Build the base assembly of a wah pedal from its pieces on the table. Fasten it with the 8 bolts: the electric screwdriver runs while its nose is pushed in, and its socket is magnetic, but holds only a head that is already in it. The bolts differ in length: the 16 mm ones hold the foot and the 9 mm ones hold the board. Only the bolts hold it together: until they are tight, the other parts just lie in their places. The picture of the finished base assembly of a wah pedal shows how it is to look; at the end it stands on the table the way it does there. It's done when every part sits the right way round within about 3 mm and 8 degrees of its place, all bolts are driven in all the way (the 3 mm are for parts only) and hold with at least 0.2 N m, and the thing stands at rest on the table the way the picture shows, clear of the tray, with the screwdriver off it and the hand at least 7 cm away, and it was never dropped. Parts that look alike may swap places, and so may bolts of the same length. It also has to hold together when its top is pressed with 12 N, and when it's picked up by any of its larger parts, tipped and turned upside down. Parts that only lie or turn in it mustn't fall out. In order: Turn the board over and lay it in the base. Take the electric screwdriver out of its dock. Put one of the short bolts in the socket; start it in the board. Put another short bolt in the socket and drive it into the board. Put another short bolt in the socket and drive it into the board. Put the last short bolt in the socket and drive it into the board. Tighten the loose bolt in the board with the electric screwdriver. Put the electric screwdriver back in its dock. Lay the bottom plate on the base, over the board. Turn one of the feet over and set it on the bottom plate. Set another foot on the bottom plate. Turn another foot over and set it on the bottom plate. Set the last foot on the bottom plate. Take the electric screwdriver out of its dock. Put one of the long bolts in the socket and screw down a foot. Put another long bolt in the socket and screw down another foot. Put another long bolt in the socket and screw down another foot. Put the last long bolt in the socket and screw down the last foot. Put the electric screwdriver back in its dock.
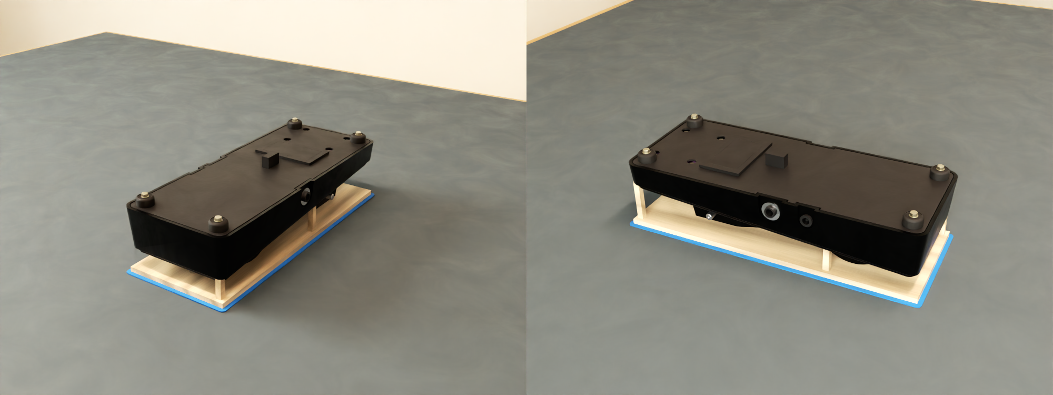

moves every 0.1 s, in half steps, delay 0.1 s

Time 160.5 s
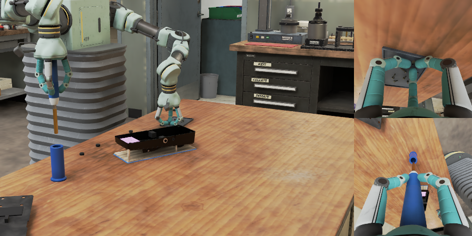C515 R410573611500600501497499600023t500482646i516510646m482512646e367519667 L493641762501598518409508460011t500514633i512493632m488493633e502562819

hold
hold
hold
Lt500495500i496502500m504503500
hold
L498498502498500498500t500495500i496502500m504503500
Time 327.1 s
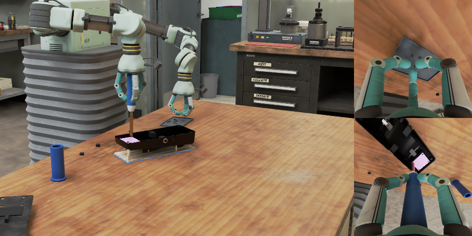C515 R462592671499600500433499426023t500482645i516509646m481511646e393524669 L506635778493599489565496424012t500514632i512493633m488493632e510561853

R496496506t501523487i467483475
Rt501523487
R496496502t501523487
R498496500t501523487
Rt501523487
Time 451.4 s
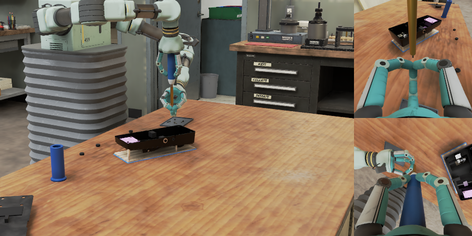C515 R497580729506597523451523416021t500486646i515506646m478512646e429520687 L496620737487537408412453493000t500508633i507496633m493497633e507569856

Rt499522487
Rt499522487
Rt499522487
Rt499522487
Rt499522487
Rt499522487
Rt499522487
Rt499522487
Rt499522487
Rt499522487
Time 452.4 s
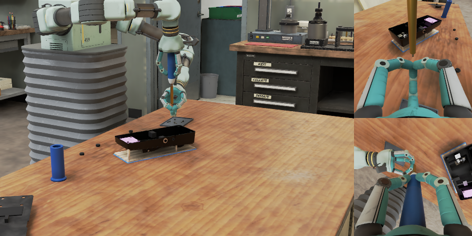C515 R497580729506597523451523416021t500486646i515506646m478512646e429520687 L496620737487537408412453493000t500508633i507496633m493497633e507569856

Rt499522487
Rt499522487
Rt499522487
Rt499522487
Rt499522487
Rt499522487
Rt499522487
Rt499522487
Rt499522487
Rt499522487m533482477
Rt499522487
Rt499522487
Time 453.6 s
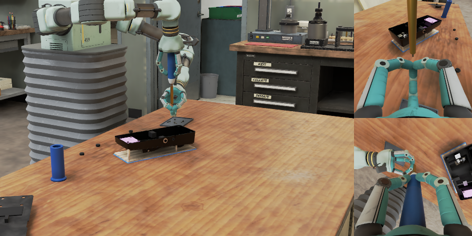C515 R497580729506597523451523416021t500486646i515506646m478512646e429520687 L496620737487537408412453493000t500508633i507496633m493497633e507569856

Rt499522487
Rt499522487
Rt499522487
Rt499522487
Rt499522487
Rt499522487i467488475
Rt499522487
Rt499522487
Rt499522487
Rt499522487
Rt499522487m534483476
Rt499522487
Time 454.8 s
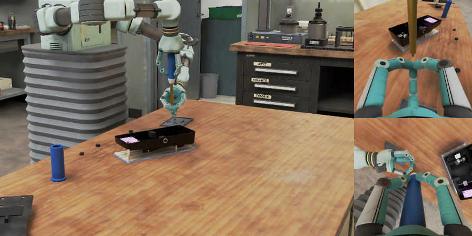C515 R497580729506597523451523416021t500486646i515506646m478512646e429520687 L496620737487537408412453493000t500508633i507496633m493497633e507569856

Rt499522487
Rt499522487
Rt499522487
Rt499521487
Rt499521487
Rt499521487
Rt499522487
Rt499521487
Rt499521487
Rt499521487
Rt499521487
Rt499521487
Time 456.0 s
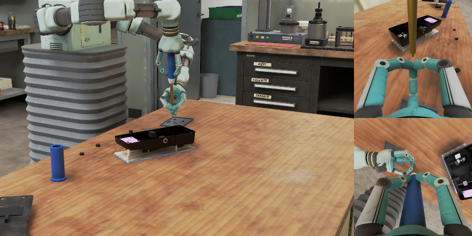C515 R497580729506597523451523416021t500486646i515506646m478512646e429520687 L496620737487537408412453493000t500508633i507496633m493497633e507569856

Rt499521487
Rt499521487
Rt499521487
Rt499521487
Rt499521487
Rt499521487
Rt499521487
Rt499521487
Rt499521487
Rt499521488
Rt499521488
Rt499521488
Rt499521488
Rt499521487
Rt499521487
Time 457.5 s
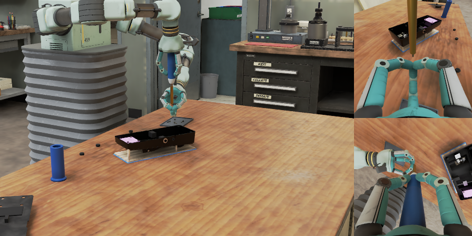C515 R497580729506597523451523416021t500486646i515506646m478512646e429520687 L496620737487537408412453493000t500508633i507496633m493497633e507569856

Rt499521488
Rt499521488
Rt499521488
Rt499521488
Rt499521488
Rt499521488
Rt499521487
Rt499521487
Rt499521488
Rt499521488
Rt499521487
Rt499521487
Rt499521487
Rt499521487
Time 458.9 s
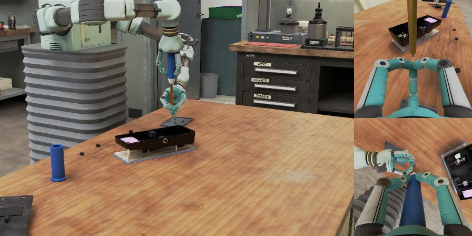C515 R497580729506597523451523416021t500486646i515506646m478512646e429520687 L496620737487537408412453493000t500508633i507496633m493497633e507569856

Rt499521487
Rt499521487
Rt499521487 L499494506t500500499i499501499m501500498
Rt499521488 L501490516t500502500i502499500m499499499
R494496496t499521488 L503486534504498504500t500505500i504498500m496497499
R487496489t499521488m534483475 L503482554509494513500t500506500i505497500m495497500
R476496472498500500500t499521487 L508480575516488525500
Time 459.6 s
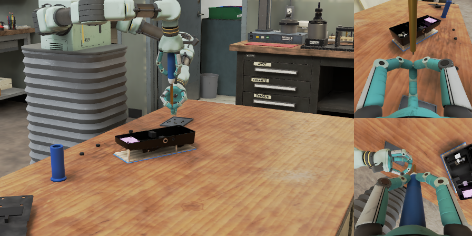C515 R496580728505597523451523416021t500486646i515506646m478512646e428520687 L497618742487539409413451491007t500512633i510494633m490495632e508566860

R466498453496500500500t499521488 L511478589525480536500t500502500
R454500432494500499500t499521488 L512482595532474547500m499499500
R443502417492500501500t499521488m534483476 L514484598540466555500
R436502404490500501500t499521488 L514490598543460560500
R432502398490502503500t499521488 L516490598545456558500
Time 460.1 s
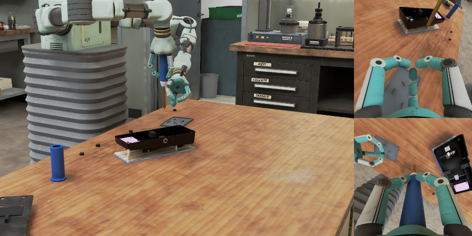C515 R487581714505598519451519415021t500486646i515506646m478512646e417520679 L500615762489555417439431462012t500514633i512493633m488493633e511545870

R432502396490502501500t499521488 L514490598543452556500
R432504398490500501500t499521488 L514490599544450554500
R441504413492500501500t499521488 L511490587538454545500
R457500436494500501500t499521488 L509492565529464533500
R471498457496500502500t499521488 L507496541520476520500e495456492
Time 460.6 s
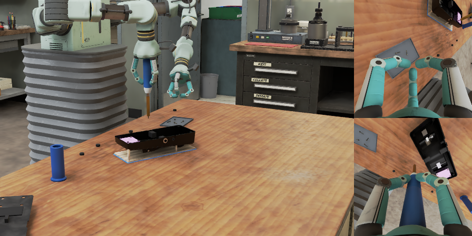C515 R474582693505599513450513414021t500486646i515506646m478512646e402519672 L503614782491573432484432428012t500514633i512493633m488493633e511521872

R478498470496500502500t499521488 L505498531515482513500
R480498474496500502500t499521488 L504498528513484513500
R480496474496500502500t499521488 L503494530513482513500
R480496474496500500500t499521488 L500494528513482513500
R469498459494500501500t499521488 L503494540519474518500e494492520
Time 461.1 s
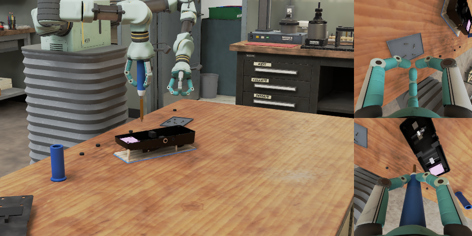C515 R470582686504599510450511414021t500486646i515506646m478512646e397519671 L504614788492579439501439421012t500514633i512493633m488493633e509518874

R455500436492500501500t499521488m534483475 L507494561526460526500e489492537
R443504415492500501500t499521488 L509494583533444533500e483496555
R439510413492500501500t499521488 L508494595539436533500e481502563
R448514425t499521488m534483476 L508492597540432531500e479510564
R460516445494500501500t499521488 L510492597540430527500e479514560
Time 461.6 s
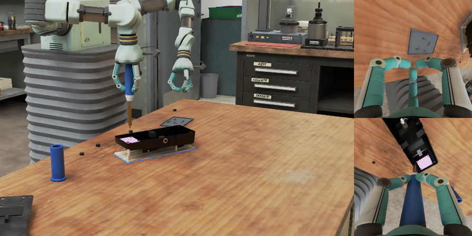C515 R459585670503600505450506413021t500486646i515506646m478512646e386520668 L507613805494590457544463418012t500514633i512493633m488493633e506517887

R475518464t499521488 L512494597540426523500e479518554
R486516481t499521488 L514494598541426519500e480520550
R493510491498500500500t499521488 L514494598539424515500e480522546
Rt499521488 L514494598537424511500e480524543
Rt499521488 L512492593536426507500e481524537
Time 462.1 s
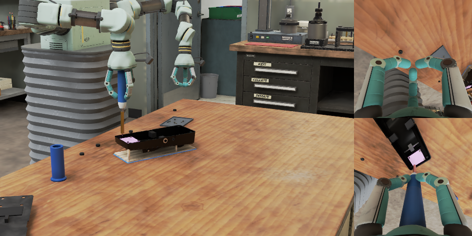C515 R456589665503600503450504413021t500486646i515506646m478512646e384521667 L510613826498598482586492449012t500514633i512493633m488493633e500522899

Rt499521488 L511492585532434505500e483524531
Rt499521488 L508494569526446502500e488524521
Rt499520488 L506494549518460500500e493520513
Rt499520488 L503498530512476499500
Rt499520488
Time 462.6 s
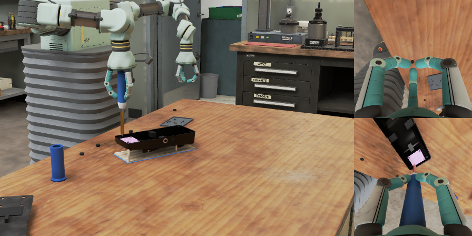C515 R456588665503600503450504413021t500486646i515506646m478512646e384522667 L512612841500600499599500485012t500514633i512493633m488493633e497527905

Rt499521488
Rt499521488
Rt499520488
Rt499520488
Rt499520488
Rt499520488m535483475
Rt499520488
Rt499520488
Rt499520488m534483476
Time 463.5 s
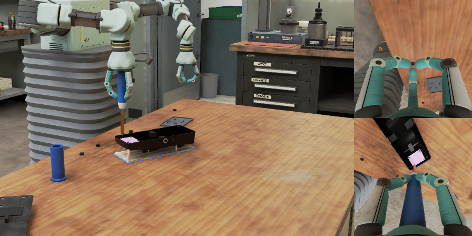C515 R456588665503600503450504413021t500486646i515506646m478512646e384522667 L512612841500600500599500486012t500514633i512493633m488493633e497526905

Rt499520488
Rt499520488
Rt499520488m534483475
Rt499520488
Rt499520488
Rt499520488
Rt499520488
Rt499520488
Rt499520488
R498496502t499520488
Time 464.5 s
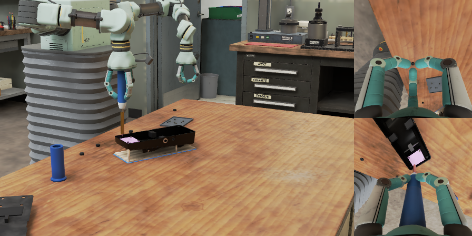C515 R456588665503600503450504413021t500486646i515506646m478512646e384522667 L512612841500600500599500486012t500514633i512493633m488493633e497526905

R496498504t499520488
R494502505t499520488
R491504507t499520488
R491504507t498520488
Rt498520488
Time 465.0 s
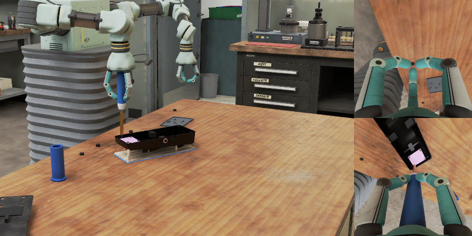C515 R455590666503600503450504413021t500486646i515506646m478512646e383522667 L512612841500600500599500486012t500514633i512493633m488493633e497526905

R496498504t498520488
Rt498520488
Rt498520488
Rt498520488
Rt498520488
Rt498520488
Rt498520488
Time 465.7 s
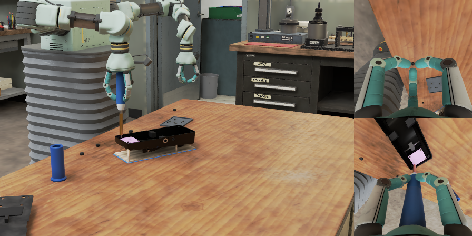C515 R455590666503600503450504413021t500486646i515506646m478512646e383522667 L512612841500600500599500486012t500514633i512493633m488493633e497526905

Rt498520488
R498496502t498520488
R498498502t498520488
R498502502t498520488
R498504502t498520488
R498504502t498520488
R498502502500500498500t498520488
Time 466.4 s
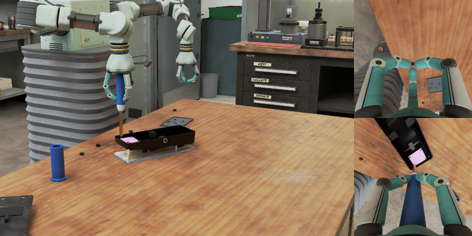C515 R455591666503600503450504413021t500486646i515506646m478512646e383523667 L512612841500600500599500486012t500514633i512493633m488493633e497526905

R498502502t498520488
R498502502t498520488
R498502502t498520489m534483476
R498502502t498520489
R498496502t498520489
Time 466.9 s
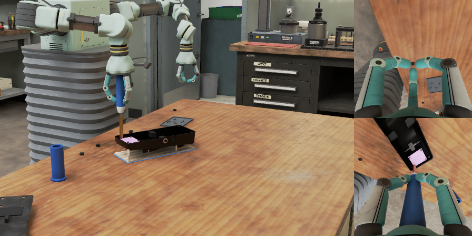C515 R455592666503600503450505413021t500486646i515506646m478512646e382524667 L512612841500600500599500486012t500514633i512493633m488493633e497526905

Rt498520488
Rt498520489
Rt498520488
Rt498520489
Rt498520489
Rt498520489
Rt498520488
Rt498520488
Rt498520489
Rt498520489
Rt498520488
R498498502t498520488
Rt498520489
R496496502t498520489
Rt498520489
R496498500t498520488m535483475
R498498498t498520488
R500498498t498520489m534483476
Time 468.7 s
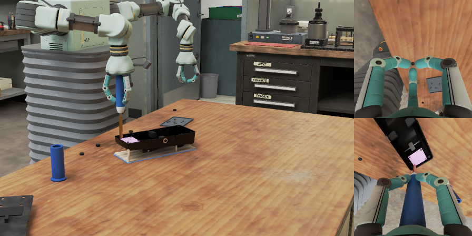C515 R454592666503600503450505413021t500486646i515506646m478512646e382524667 L512612841500600500599500486012t500514633i512493633m488493633e497526905

R502496500t498520489
Rt498520488
R500496504500500500500t498520489m534484477
Rt498520489
Rt498520489
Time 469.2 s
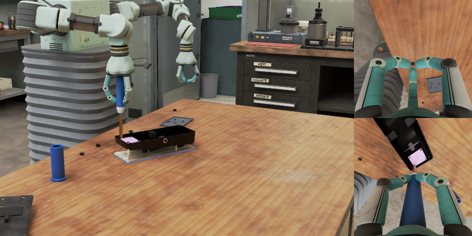C515 R455592666503600503450504413021t500486646i515506646m478512646e383524667 L512612841500600500599500486012t500514633i512493633m488493633e497526905

Rt498519489m534483476
Rt498519489
Rt498519489m533483477
R498496502t498519489
Rt498519489
Rt498519489m534483476
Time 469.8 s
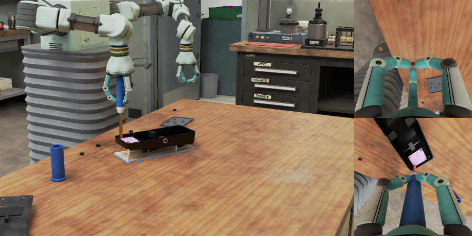C515 R454592666503600503450504413021t500486646i515506646m478512646e383524667 L512612841500600500599500486012t500514633i512493633m488493633e497526905

Rt498519489e502524498
Rt498519489
Rt498519489i466488475
Rt498519489
Rt498519489
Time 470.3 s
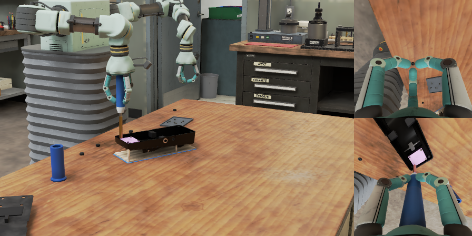C515 R454592666503600503450504413021t500486646i515506646m478512646e382527667 L512612841500600500599500486012t500514633i512493633m488493633e497527905

Rt498519489m533483477
Rt498519489
Rt498519489
Rt498519489m534483476
Rt498519489
Rt498519489
Rt498519489m533483477
Rt498519489
Rt498519489m534483476
Rt498519489
Rt498519489
Rt498519489m533483477
Rt498519489
Rt498519489m534483476
Rt498519489
Rt498519489
Rt498519489m533483477
Rt498519489
Rt498519489m534483476
Rt498519489
Rt498519489
Rt498519489i466489475m533483477
Rt498519489
Rt498519489
Rt498519489m534483476
Rt498519489
Rt498519489
Rt498519489m534484477
Rt498519489
Rt498519489
Rt498519489
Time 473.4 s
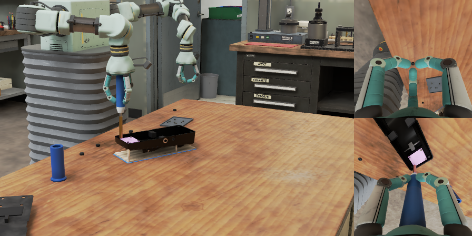C515 R454592666503600503450504413021t500486646i515507646m478512646e382527667 L512612841500600500599500486012t500514633i512493633m488493633e497527905

Rt498519489
Rt498519489
Rt498519489
Rt498519489
Rt498519489
Rt498519489
Rt498519489
Rt498519489
Rt498519489
R498498502t498519489
R498504502t498519489
R498510502t498519489
R498514502t498519489m533484477
R498518500t498519489
R498518500t498519489
R498518500t498518489
Rt498518489
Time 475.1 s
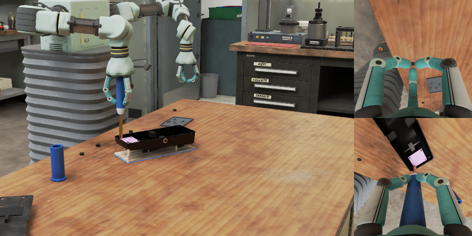C515 R455594666503600503450504413021t500486646i515507646m478512645e383527667 L512612842500600500599500486012t500514633i512493633m488493633e497527905

Rt498518490
Rt498518490
Rt500523485i469484476m531482480
R494510499
R494504499
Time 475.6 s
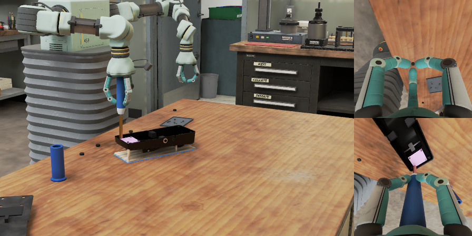C515 R455594666503600503450504413021t500487645i515506646m477512645e383527667 L512612842500600500599500486012t500514633i512493633m488493633e497527905

R494498499
R496494500m531483480
R496492502
R496494502
hold
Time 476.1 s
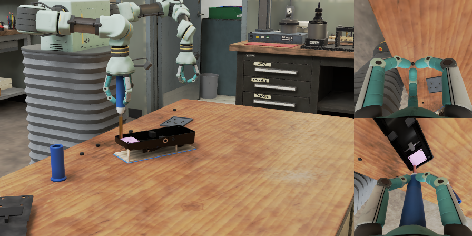C515 R455593666503600503450504413021t500487645i515506646m477512646e382527667 L512612841500600500599500486012t500514633i512493633m488493633e497527905

hold
hold
hold
Ri468486476
hold
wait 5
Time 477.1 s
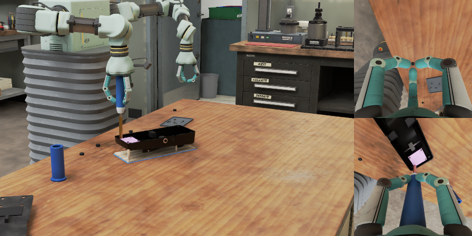C515 R454593666503600503450505413021t500487645i515506646m478512646e382527667 L512612841500600500599500486012t500514633i512493633m488493633e497527905

hold
hold
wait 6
R498498502t500519489i473488482m526485485
Rt500508497i489495495m511494496
Rt500499500i501500500m499500500
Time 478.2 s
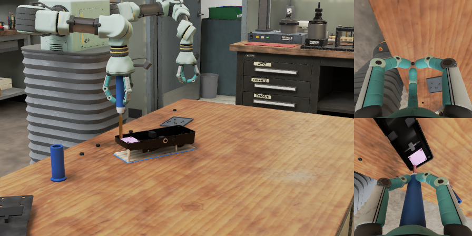C515 R454593666503600503450505413021t500486646i515506646m477512646e382527667 L512612841500600500599500486012t500514633i512493633m488493633e497527905

R498500502t500498500i501501500m499501500
Rt500497499i502501499m498501499
Ri501501499
Rm499501500
hold
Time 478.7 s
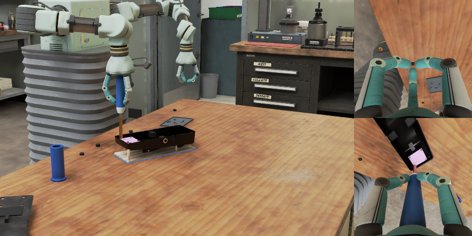C515 R454593666503600503450504413028t500483645i518508646m475514645e382527667 L512612842500600500599500486012t500514633i512493633m488493633e497527905

R498500500t500498500i501501500m499501500
R494500498498500506500m501499500
R492500497495500510500t500496500i503502500m503498500
R492500497495500510500t500495501i503503501m504498501
Rm504498501
Rt500497501i501503501
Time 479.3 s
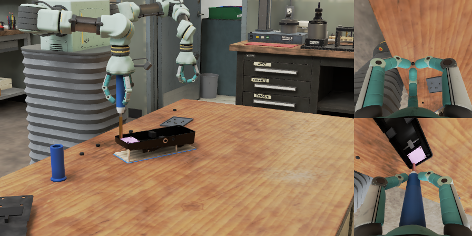C515 R454593666499600501450500413032t500478646i521510646m477513646e384526667 L512612842500600500599500486012t500514633i512493633m488493633e497527905

Rm501500500
Rt500503500i497499500m503499500
Rt500504500i495498500m505498500
Rt500505500
Rt500504501i495498500m500500499
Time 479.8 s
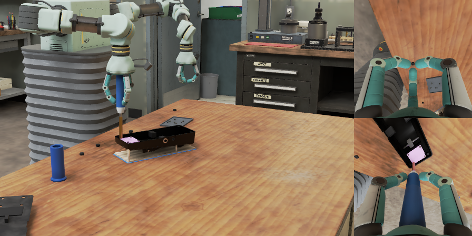C515 R453593666498600501450500413028t500479646i519511647m480512647e384526667 L512612842500600500599500486012t500514633i512493633m488493633e497527905

Rt500501500i499499499m502499499
Rt500509496i487493493m515492493
Rt500519489i475486484m527484484
Rt500526484i467481475m535480475
hold
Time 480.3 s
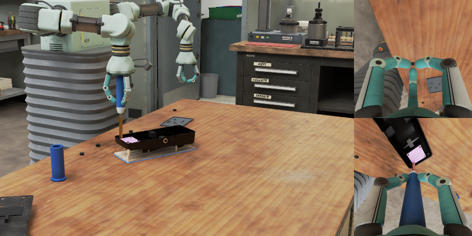C515 R453593666498600501450500413024t500482646i517510646m481511646e384526667 L512612842500600500599500486012t500514633i512493633m488493633e497527905

Ri468482476
hold
hold
hold
hold
hold
Ri468483476
hold
hold
hold
hold
hold
hold
hold
hold
Rm534482476
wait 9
Ri467484476
hold
hold
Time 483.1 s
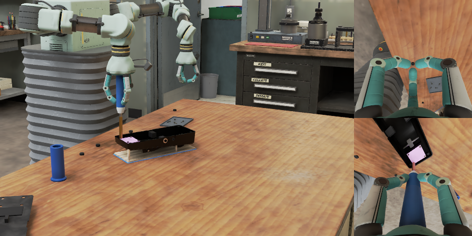C515 R453593666498600501450500413023t500482646i517509646m481511646e384526667 L512612842500600500599500486012t500514633i512493633m488493633e497527905

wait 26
Rm534482476
R498500500
R496510500
R496524500
R494536499
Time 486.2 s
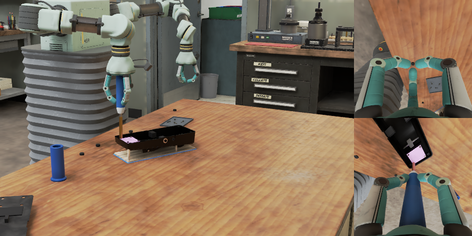C515 R453594666498600501450500413023t500482646i516510646m481511646e384526667 L512612842500600500599500486012t500514633i512493633m488493633e497527905

R494542499
R492544497i469481477m534481476
R492546495
R493544491
R491544491
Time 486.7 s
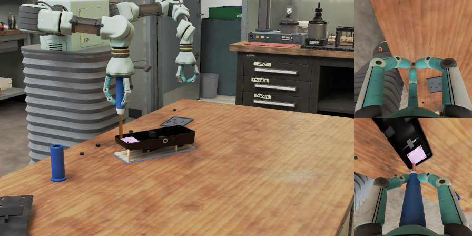C515 R453594666499600500450500413023t500483645i516510646m481511646e385527667 L512612842500600500599500486012t500514633i512493633m488493633e497527905

hold
hold
hold
hold
hold
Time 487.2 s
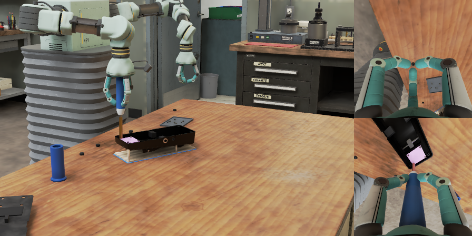C515 R453594666499600501450500413023t500483645i516509646m481510646e385527667 L512612842500600500599500486012t500514633i512493633m488493633e497527905

hold
R490544495
hold
hold
hold
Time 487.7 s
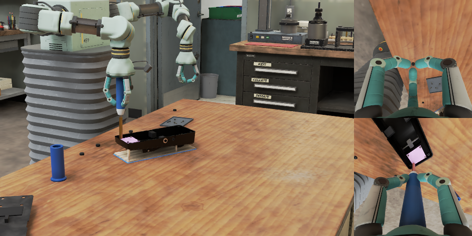C515 R453594666499600501450500413023t500483645i516509646m481510646e385527667 L512612842500600500599500486012t500514633i512493633m488493633e497527905

R490542495
hold
R490542495
R490544495
hold
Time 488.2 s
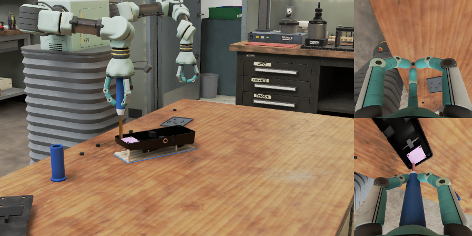C515 R453595666499600501450500413023t500483645i516509646m481510646e384527667 L512612842500600500599500486012t500514633i512493633m488493633e497527905

hold
hold
hold
hold
hold
